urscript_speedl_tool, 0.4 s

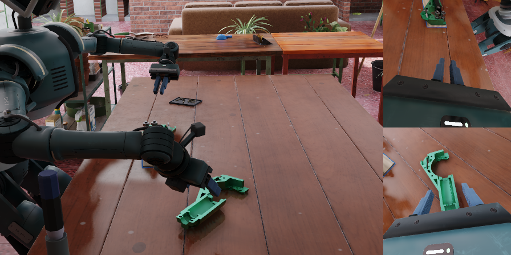R 9 502 1002, 40 71 57, 82 0 -58, 70. L -138 503 1820, -22 57 -79, -96 0 27, 15. Base. Camera 591, -1 34 94, 100 2 0

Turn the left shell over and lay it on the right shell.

speedl(in_tool([-0.005, -0.001, 0.008, 0.00, 0.01, 0.00]), a=5) # right
rq_move(93) # right
speedl(in_tool([0.000, 0.000, 0.000, 0.00, 0.00, 0.00]), a=5) # left
rq_move(221) # left
set_base([0.000, 0.000, 0.000])
